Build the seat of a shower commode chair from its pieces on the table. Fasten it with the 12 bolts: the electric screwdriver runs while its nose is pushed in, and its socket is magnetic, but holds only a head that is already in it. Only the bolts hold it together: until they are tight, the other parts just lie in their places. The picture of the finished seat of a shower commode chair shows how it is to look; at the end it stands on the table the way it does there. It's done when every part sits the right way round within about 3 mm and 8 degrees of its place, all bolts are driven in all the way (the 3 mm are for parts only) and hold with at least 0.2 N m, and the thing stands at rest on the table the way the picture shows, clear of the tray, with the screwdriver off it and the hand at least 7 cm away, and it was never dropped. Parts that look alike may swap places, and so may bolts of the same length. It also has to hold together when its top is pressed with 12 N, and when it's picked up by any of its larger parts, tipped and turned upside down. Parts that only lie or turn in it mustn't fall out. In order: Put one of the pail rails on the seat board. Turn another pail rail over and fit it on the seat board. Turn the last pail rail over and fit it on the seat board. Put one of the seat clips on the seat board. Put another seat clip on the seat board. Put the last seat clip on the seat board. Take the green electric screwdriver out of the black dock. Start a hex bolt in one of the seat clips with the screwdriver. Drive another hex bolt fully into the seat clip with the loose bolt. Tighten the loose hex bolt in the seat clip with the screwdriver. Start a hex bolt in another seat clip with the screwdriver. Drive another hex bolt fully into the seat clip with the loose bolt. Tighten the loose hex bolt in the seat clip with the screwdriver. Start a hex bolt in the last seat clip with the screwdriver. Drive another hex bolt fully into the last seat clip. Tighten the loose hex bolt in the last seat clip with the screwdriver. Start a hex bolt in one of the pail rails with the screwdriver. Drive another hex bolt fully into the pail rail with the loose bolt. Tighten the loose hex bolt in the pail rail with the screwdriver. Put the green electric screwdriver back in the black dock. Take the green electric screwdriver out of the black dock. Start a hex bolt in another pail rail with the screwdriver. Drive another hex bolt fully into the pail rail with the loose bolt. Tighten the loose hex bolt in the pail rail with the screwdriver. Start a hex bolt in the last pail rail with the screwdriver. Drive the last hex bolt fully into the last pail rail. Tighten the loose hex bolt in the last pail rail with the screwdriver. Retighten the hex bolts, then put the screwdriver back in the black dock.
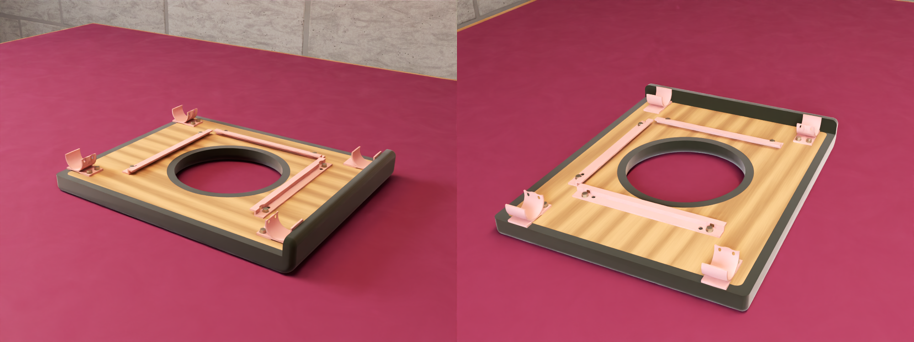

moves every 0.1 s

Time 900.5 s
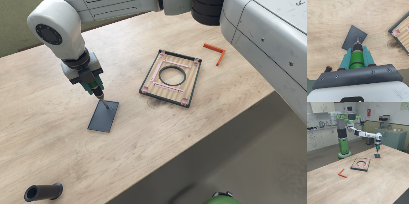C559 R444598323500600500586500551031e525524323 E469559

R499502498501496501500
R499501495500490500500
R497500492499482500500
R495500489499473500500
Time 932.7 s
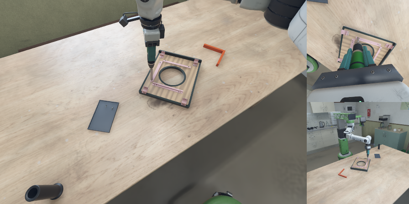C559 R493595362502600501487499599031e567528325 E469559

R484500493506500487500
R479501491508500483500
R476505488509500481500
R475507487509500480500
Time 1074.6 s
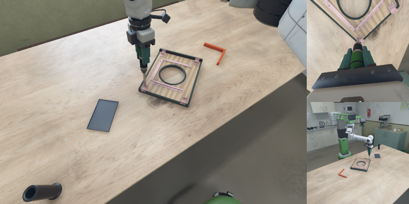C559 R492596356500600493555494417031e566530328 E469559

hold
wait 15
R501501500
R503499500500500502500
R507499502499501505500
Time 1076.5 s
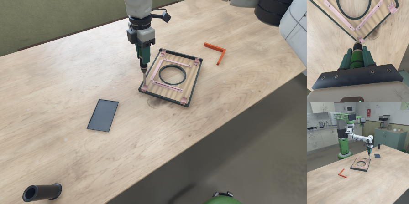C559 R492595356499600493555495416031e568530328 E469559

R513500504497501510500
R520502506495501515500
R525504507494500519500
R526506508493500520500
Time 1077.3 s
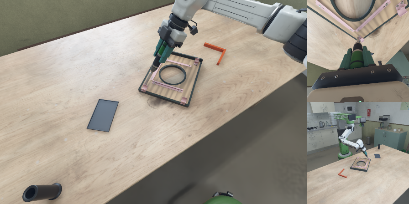C559 R508599361458588480553506415031e594548318 E469559

R501489500
R498484498501500497500
R494482496502500492500
R486482493505500485500
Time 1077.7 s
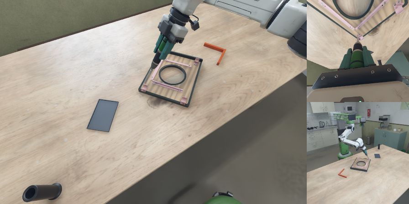C559 R507594360461590481553505415031e593544319 E469559

R479483491507499480500
R476485489508499478500e457463517
R477488490508500479500
R482492492506500485500
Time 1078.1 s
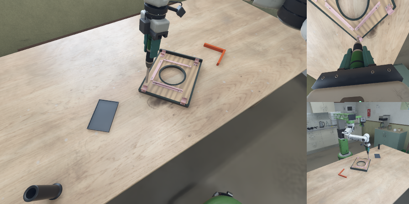C559 R498588356491599492554498416031e577529326 E469559

R489496495503500491500
R496498498501500496500
hold
hold
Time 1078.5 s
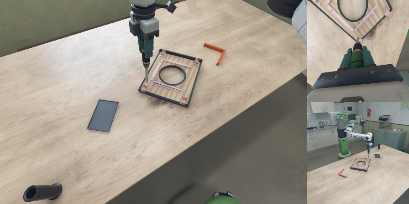C559 R495588355499600494554496416031e571526327 E469559

hold
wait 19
R500500499
R500501499
R500502499
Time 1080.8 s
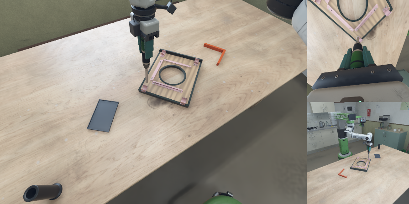C559 R495588355499600494554496416031e571526327 E469559

R501503499
R501504500
R501504501
R500504500
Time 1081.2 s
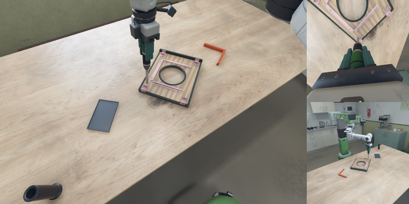C559 R495591355499600494554496416031e571527327 E469559

R500504499
R500504499
R500503500
R500502500
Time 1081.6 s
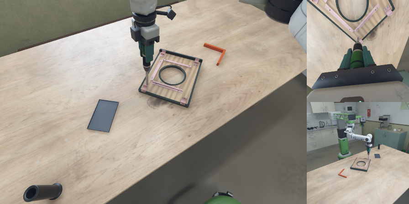C559 R495593355499600494554496416031e571528327 E469559

R500501499
R500500498
R500501498
R500502499
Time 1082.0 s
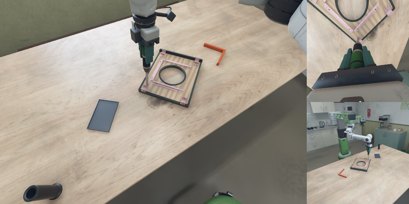C559 R495594354499600494554496416031e571529327 E469559

R500502500
R500502500
R500502499
R500502499
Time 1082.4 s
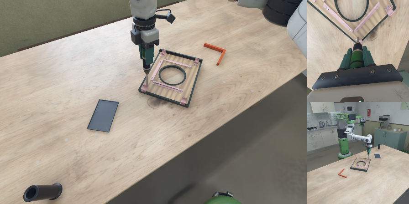C559 R495595354499600494554496416031e571529327 E469559

R500502500
R500503500
R500504500
R501505500
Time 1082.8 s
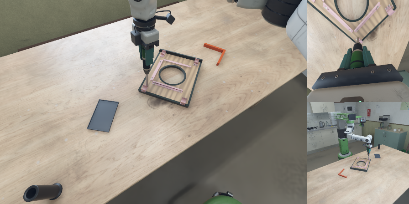C559 R495596354499600494554496416031e571530327 E469559

R501506500
hold
R500505500
hold
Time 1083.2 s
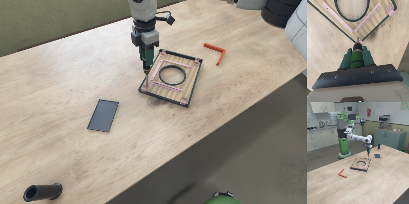C559 R495597354499600494555496417031e571530327 E469559

hold
hold
hold
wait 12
R501503500
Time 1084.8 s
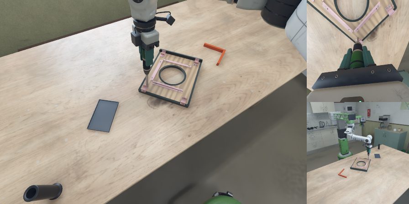C559 R495597354499600494554496416031e571530327 E469559

R501501500
R503499500500500501500
R508500502498500505500
R514502505496500510500
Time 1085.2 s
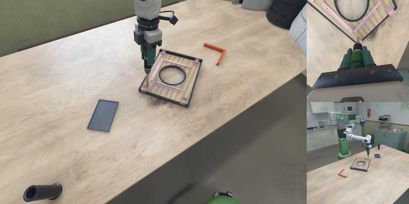C559 R497596355493599492555497416031e574531327 E469559

R522505508494501516500
R527508509493501520500
R528510509492501521500
R523510508493500518500
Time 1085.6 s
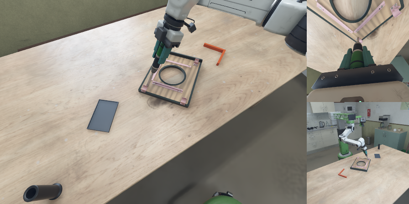C560 R506599358465592482554504416031e590543320 E469559

R516507505496500512500
R509502502498500507500
R504493501499500503500
R502486499
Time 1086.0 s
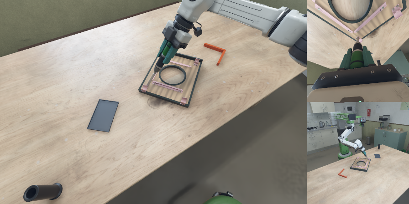C559 R511598360457588479553506415031e597549316 E469559

R506484495501500497500
R512486490502500494500
R519488485503500492500
R525490482504500489500
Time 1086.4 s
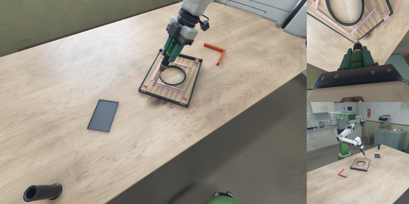C559 R517593355465592483553504416031e601543315 E469559

R527491479504499487500
R527491477504499487500
R527491477504500487500
R527491477504500487500e514480493
